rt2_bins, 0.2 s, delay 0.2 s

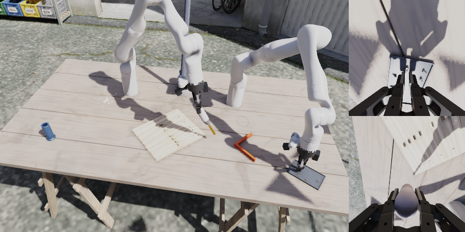R 399 125 226, 10 18 -98, -97 -21 -14, 35. L 522 626 36, 2 8 -100, -94 34 1, 8. Camera 1323 159 1017, -72 -12 -68, -16 99 0

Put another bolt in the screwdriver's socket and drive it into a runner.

0 128 128 128 128 128 128 179 128 128 126 128 128 128 228
